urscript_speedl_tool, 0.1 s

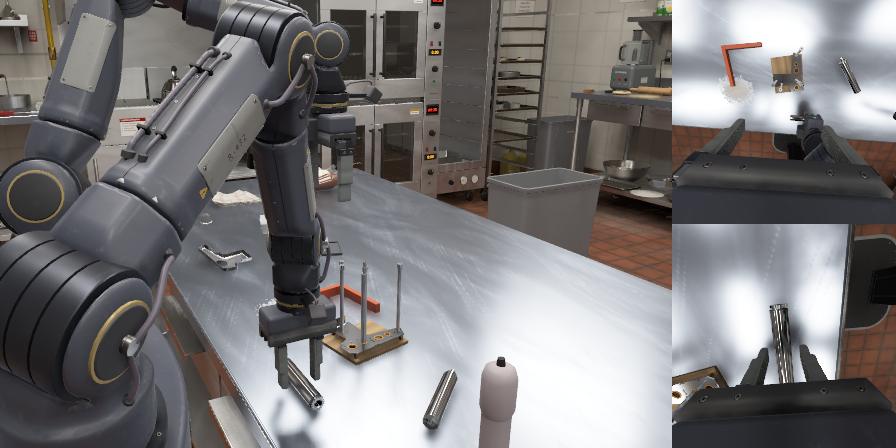R -60 505 820, 0 100 0, -89 0 -45, 44. L -15 228 950, 0 100 0, 45 0 -90, 110. Base. Camera 529, 0 30 96, 100 0 0

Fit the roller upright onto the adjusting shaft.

speedl(in_tool([-0.004, 0.001, 0.027, 0.00, 0.00, 0.00]), a=5) # right
rq_move(154) # right
speedl(in_tool([0.000, 0.000, 0.000, 0.00, 0.00, 0.00]), a=5) # left
rq_move(0) # left
set_base([0.000, 0.000, 0.00])
